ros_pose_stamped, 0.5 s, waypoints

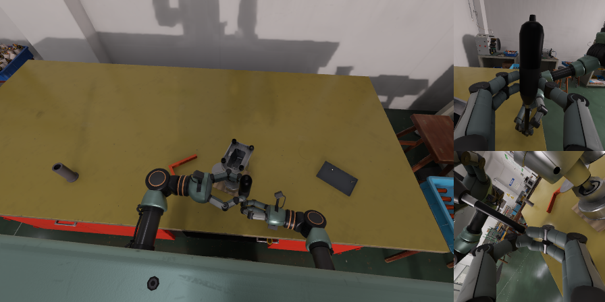R 335 -19 116, 17 98 -6, 59 -15 -79, 0, tips 0 -4 128, 12 4 130, -12 4 130. L 338 -14 253, 0 -100 0, -100 0 0, 26, tips 0 21 145, 12 -22 146, -12 -22 146. Base. Camera 121 6 799, 54 5 -84, 10 -100 0
right_pose: {position: {x: 0.3353, y: -0.0195, z: 0.1159}, orientation: {x: -0.708, y: -0.174, z: -0.276, w: 0.627}}
right_gripper: {position: 0.0000}
right_thumb: {thumb_x: 0.0000, thumb_y: -0.0041, thumb_z: 0.1282}
right_index: {index_x: 0.0115, index_y: 0.0039, index_z: 0.1297}
right_middle: {middle_x: -0.0115, middle_y: 0.0043, middle_z: 0.1297}
left_pose: {position: {x: 0.3385, y: -0.0136, z: 0.2533}, orientation: {x: 0.502, y: -0.500, z: 0.498, w: 0.500}}
left_gripper: {position: 0.0261}
left_thumb: {thumb_x: 0.0000, thumb_y: 0.0213, thumb_z: 0.1446}
left_index: {index_x: 0.0115, index_y: -0.0218, index_z: 0.1456}
left_middle: {middle_x: -0.0115, middle_y: -0.0219, middle_z: 0.1456}
base: {forward: 0.0000, left: 0.0000, turn_left: 0.000}

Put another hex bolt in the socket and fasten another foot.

right_pose: {position: {x: 0.3357, y: -0.0187, z: 0.1106}, orientation: {x: -0.708, y: -0.174, z: -0.277, w: 0.626}}
right_thumb: {thumb_x: 0.0000, thumb_y: -0.0035, thumb_z: 0.1277}
right_index: {index_x: 0.0115, index_y: 0.0029, index_z: 0.1289}
right_middle: {middle_x: -0.0115, middle_y: 0.0031, middle_z: 0.1291}
left_pose: {position: {x: 0.3389, y: -0.0136, z: 0.2533}, orientation: {x: 0.502, y: -0.500, z: 0.498, w: 0.500}}
left_gripper: {position: 0.0114}
left_thumb: {thumb_x: 0.0000, thumb_y: 0.0002, thumb_z: 0.1356}
left_index: {index_x: 0.0115, index_y: -0.0020, index_z: 0.1378}
left_middle: {middle_x: -0.0115, middle_y: -0.0061, middle_z: 0.1403}
base: {forward: 0.0001, left: -0.0001, turn_left: 0.000}
